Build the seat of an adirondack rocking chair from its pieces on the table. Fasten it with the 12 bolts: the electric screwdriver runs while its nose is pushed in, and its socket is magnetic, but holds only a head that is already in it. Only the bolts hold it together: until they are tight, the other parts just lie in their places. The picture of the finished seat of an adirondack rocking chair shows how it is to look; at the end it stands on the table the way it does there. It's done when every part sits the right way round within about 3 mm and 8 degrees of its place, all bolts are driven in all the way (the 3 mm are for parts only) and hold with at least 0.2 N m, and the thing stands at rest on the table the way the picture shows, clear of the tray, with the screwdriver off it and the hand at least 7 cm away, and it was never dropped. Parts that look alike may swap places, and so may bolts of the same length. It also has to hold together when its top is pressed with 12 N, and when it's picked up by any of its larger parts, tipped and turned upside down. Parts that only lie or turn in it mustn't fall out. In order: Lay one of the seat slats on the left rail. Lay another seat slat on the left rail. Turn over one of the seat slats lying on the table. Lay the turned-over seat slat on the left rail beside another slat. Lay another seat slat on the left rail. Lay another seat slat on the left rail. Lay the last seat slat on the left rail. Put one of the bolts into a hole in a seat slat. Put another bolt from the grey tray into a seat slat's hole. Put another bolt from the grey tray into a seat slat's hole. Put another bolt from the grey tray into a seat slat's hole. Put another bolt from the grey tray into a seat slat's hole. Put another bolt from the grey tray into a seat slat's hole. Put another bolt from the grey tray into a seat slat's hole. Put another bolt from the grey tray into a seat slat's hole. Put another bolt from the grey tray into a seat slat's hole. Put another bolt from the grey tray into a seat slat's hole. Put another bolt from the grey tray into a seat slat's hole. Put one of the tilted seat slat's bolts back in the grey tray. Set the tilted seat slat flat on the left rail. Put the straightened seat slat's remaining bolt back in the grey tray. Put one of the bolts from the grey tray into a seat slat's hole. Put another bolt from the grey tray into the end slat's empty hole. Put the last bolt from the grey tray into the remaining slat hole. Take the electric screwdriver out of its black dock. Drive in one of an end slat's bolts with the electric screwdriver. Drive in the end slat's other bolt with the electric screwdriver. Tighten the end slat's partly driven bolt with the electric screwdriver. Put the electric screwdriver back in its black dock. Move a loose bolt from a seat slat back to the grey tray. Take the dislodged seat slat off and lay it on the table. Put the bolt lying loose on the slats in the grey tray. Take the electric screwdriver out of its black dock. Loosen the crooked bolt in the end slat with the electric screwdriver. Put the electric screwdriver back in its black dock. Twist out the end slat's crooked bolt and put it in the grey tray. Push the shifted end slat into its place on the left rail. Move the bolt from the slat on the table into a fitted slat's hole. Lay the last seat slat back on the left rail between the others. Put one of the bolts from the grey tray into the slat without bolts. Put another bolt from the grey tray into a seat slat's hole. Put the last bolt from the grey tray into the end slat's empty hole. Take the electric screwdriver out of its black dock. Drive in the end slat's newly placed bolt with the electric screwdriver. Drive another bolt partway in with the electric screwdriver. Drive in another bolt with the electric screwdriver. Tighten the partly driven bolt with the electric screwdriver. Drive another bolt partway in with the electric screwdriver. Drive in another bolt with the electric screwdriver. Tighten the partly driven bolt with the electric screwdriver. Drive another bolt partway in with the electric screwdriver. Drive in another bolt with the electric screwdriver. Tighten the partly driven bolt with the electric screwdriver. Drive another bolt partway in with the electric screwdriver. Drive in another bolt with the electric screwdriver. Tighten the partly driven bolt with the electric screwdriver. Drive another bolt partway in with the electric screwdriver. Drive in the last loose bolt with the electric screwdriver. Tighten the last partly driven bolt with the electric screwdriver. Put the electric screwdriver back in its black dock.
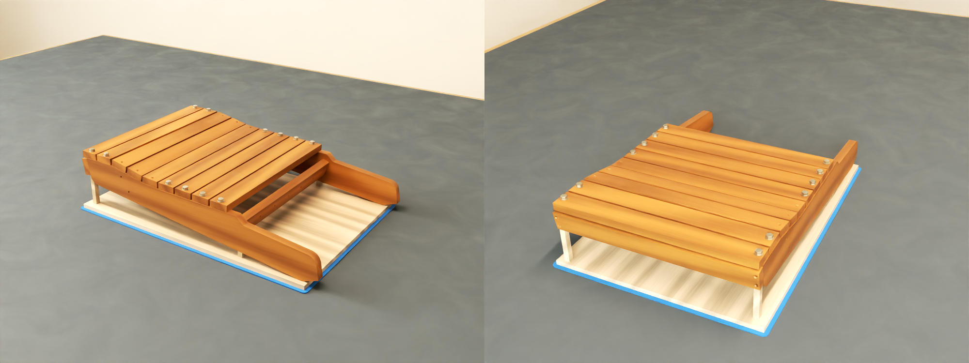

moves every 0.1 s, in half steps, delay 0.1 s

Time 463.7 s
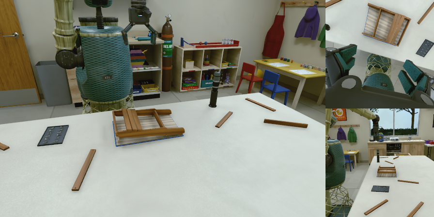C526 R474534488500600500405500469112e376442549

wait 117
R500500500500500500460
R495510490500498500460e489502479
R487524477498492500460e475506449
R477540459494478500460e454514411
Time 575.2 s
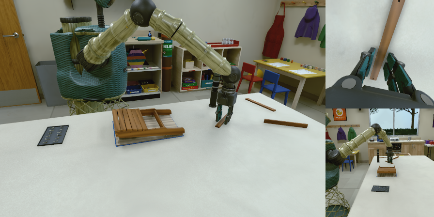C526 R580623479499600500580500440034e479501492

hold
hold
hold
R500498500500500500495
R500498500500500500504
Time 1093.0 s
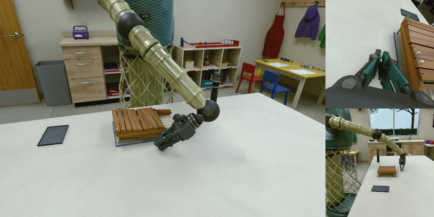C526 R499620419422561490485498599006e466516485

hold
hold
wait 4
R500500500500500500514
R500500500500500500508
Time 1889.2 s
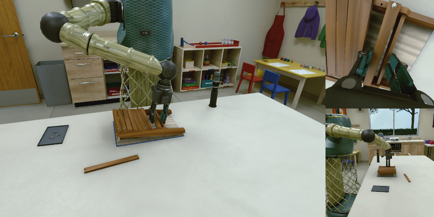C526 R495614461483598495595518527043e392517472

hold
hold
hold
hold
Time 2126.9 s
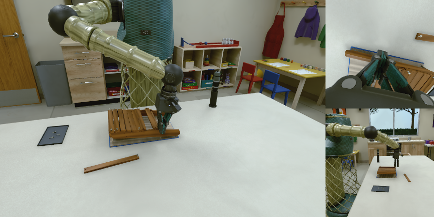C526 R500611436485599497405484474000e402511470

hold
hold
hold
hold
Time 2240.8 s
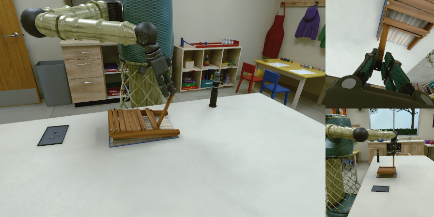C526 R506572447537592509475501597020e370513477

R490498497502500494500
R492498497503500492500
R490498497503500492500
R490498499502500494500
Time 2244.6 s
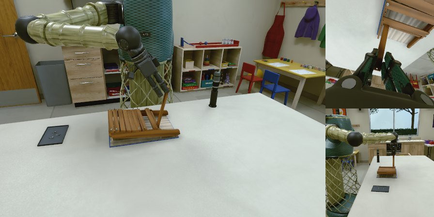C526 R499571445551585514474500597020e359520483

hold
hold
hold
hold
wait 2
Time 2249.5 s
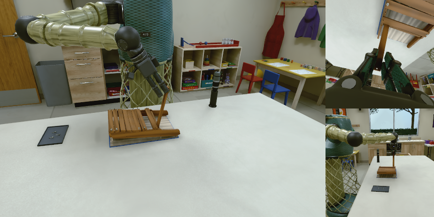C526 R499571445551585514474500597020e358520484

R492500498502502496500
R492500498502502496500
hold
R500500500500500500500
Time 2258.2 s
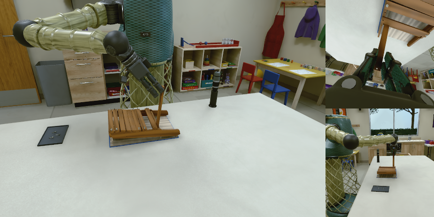C526 R494571444560579516474500597020e352525488

hold
hold
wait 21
R502502502
R506500502498500504500
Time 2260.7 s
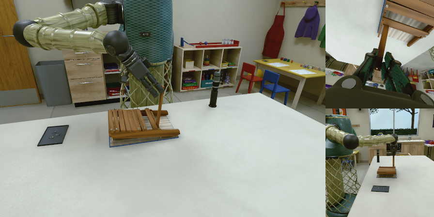C526 R494571444559579516474500597020e352525488

R510500503498500506500
R512500503498500508500
R512500503498500506500
R510500503498500506500
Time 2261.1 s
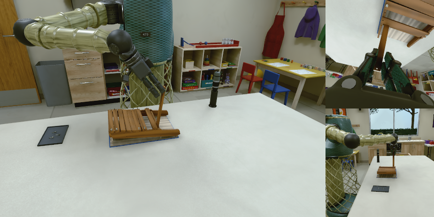C526 R496571444556581515474500597020e354523486

R510500503498500506500
R512498503498500506500
R514498503496500506500
R512500503497500508500
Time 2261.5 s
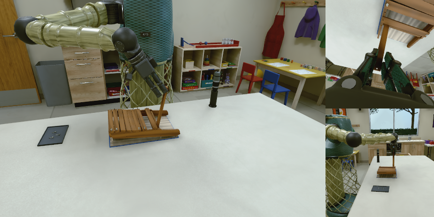C526 R498571445553584514474500597020e357521484

R510502503498500508500
R512500503498500506500
R512500503498500506500
R510500503498500506500
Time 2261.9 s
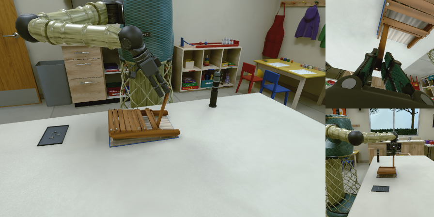C526 R500572445548587513474500597020e361518482

R510500501498500506500
R512502503498500508500e519496491
R512502503498500508500
R512502503497500508500
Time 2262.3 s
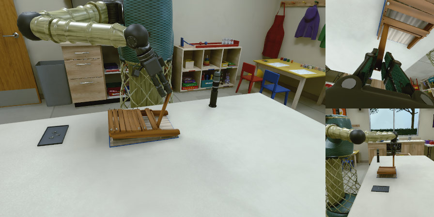C526 R502572445544589512474500597020e365516480

R510500503496500506500
R510500503498500506500
R510502503498500506500
R512504503498500508500
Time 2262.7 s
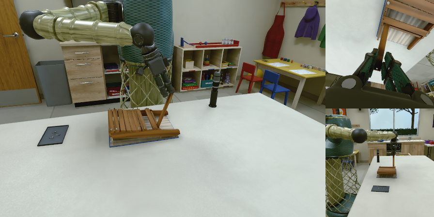C526 R505572446539591510474501597020e368514478

R510504503498500508500
R510502503498500508500
R512500503498500506500
R510500503498500506500
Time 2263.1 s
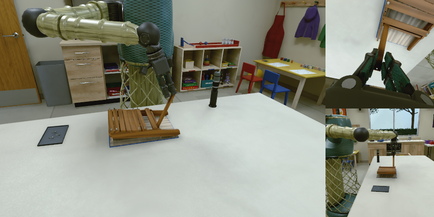C526 R507573447534594509474500597020e373512477

hold
hold
hold
hold
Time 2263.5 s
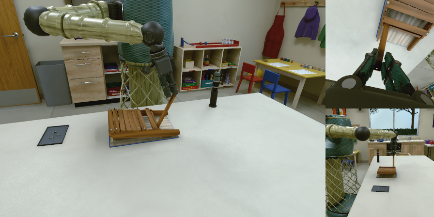C526 R508573447531595508474500597020e375511476

hold
hold
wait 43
R502496502
R504494502
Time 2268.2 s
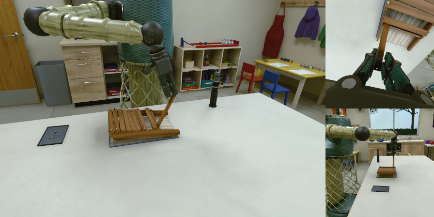C526 R508573447531595508474500597020e375511476

R506490502
R508486502
R508482503
R510480503
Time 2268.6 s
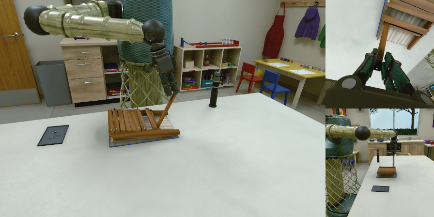C526 R509571447531595508474500597020e376510475

R510478503
R512476503
R512474503
R510474501
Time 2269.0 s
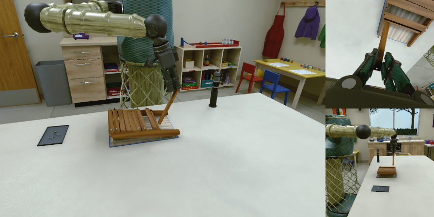C526 R511567448531595508474500597020e377507475

R504480500
R498484494
R493484488500500502500e500498500
R493488484498500506500
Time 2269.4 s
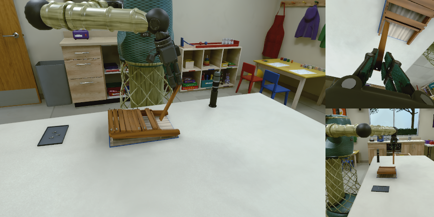C526 R512562448531595508474500597020e378505474

R495494482495498510500
R497500478495498514500
R497504476495498518500
R494508472493498520500
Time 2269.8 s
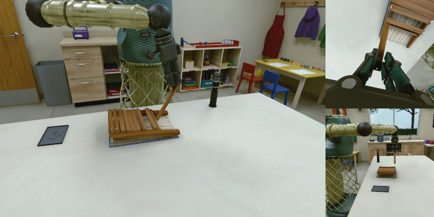C526 R511561444525597506473500596020e381502473

R492512470491498521500
R492516468491498521500
R490518467491498523500
R490520465492498525500
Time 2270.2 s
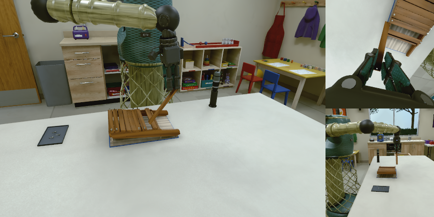C526 R509563437510599502472501596020e389498472

R488522465492498525500
R486524465490498525500
R484526463490496525500
R482530461490496527500
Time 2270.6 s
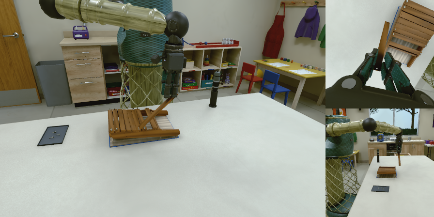C526 R506568430492600496470502595020e398494470

R481534459490498527500
R479534459490498527500e546506495
R475536459490496527500
R473538460492496527500
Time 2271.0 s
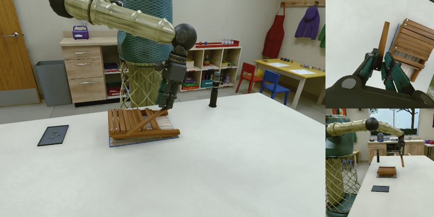C526 R502575421473596489468502595020e408494469

R473538460492498525500
R474538462490496525500
R474542464490496525500
R478552469492496525500
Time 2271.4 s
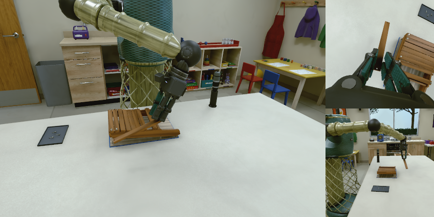C526 R497582413458589484466501594020e417495469

R491570485491498523500
R502584498491498521500
R508586503491496519500
R508578505493496516500
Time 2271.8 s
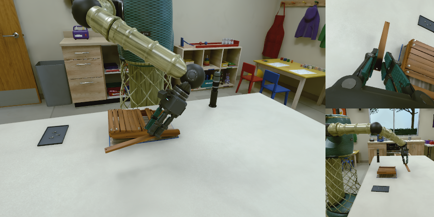C526 R493595408444579478464500593020e428503469

R506570508495498514500
R504556506497498510500
R502542504
R500528502
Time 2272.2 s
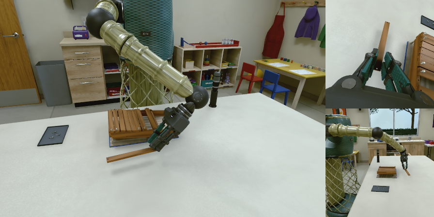C526 R495611408435571474462500593020e439513471

R498522500
R498518500
hold
hold
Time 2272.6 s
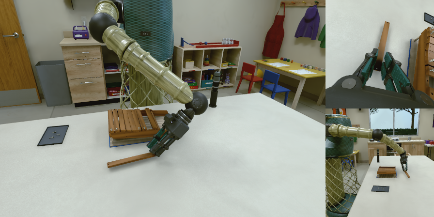C526 R494618409434570473462500592020e440517472

hold
hold
hold
hold
hold
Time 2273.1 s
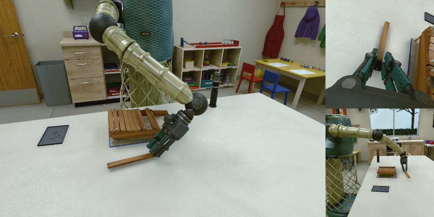C526 R494618409434571473462500592020e440517472

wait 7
R502502502e496510500
R502508502
R500510500
R500508500
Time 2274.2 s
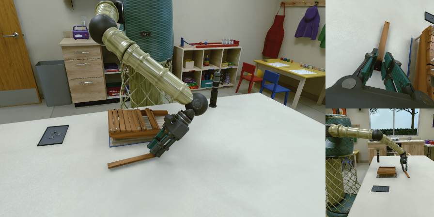C526 R495619409435571473462500592020e439518472

R500506502
R500504500
R500504500
R498504500
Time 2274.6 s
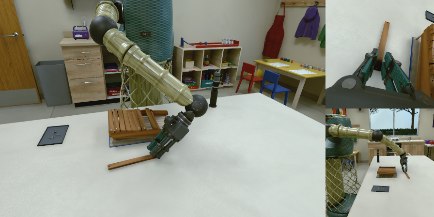C526 R495620409434570473462500592020e440519472

R500500500
hold
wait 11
R500500500500500500514
hold
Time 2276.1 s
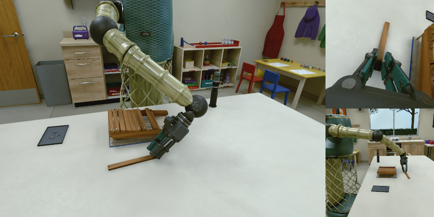C526 R495620409435571473462500592020e440519472

hold
hold
hold
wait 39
R498490502
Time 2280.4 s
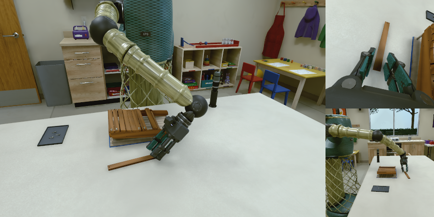C526 R495620409435571473462500592034e440519472

R498472500
R498462498502500494500
R496462498507500484500
R490470497510502475500
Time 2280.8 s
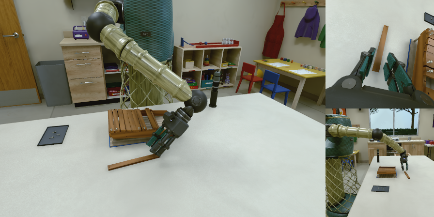C526 R494616409436572473462500592034e437516471

R484478495512502469500
R482484493514500467500
R479488491514500467500
R477496489516500465500
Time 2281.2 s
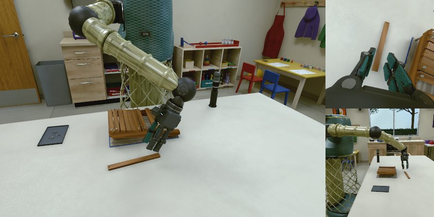C526 R491610407455587481462500592034e422511469

R477502489516500465500
R475504490514500465500
R475506492514500465500
R477510491514500467500
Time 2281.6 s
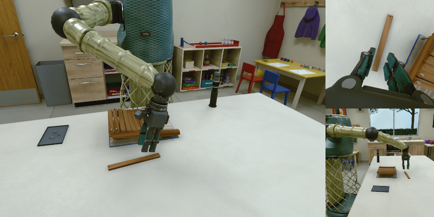C526 R486610405478597491462500592034e405512470

R481518491514500467500
R486524493510500473500
R488532497505500484500
R494526498
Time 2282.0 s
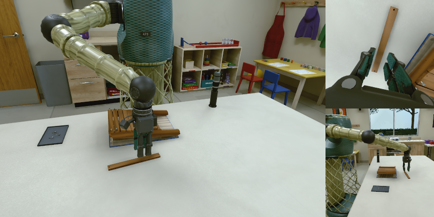C526 R482614403498600499462500592034e392519472

R498514500
hold
hold
hold
R502500502502500500500
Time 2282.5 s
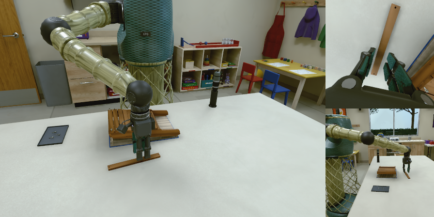C526 R482617403500600499462501592034e391521473

hold
hold
hold
hold
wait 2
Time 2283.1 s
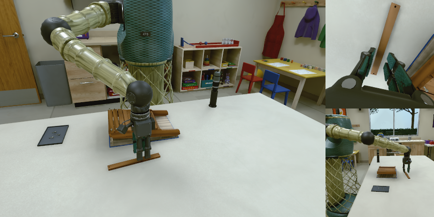C526 R482617404500600500462500592034e391521473

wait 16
R500504500
R500514498
R500522498e504518502
R500520500
R500516502
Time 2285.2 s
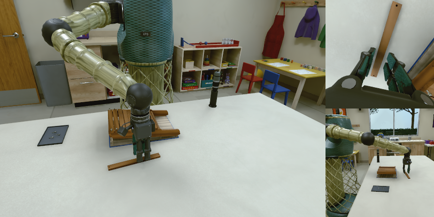C526 R482620403500600500462500592034e392523473

R500510502
R502506502
R500502500
R500502500
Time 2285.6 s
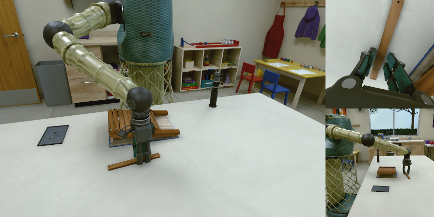C526 R482622403500600500462500592034e392525473

R500500500500500500483
hold
hold
hold
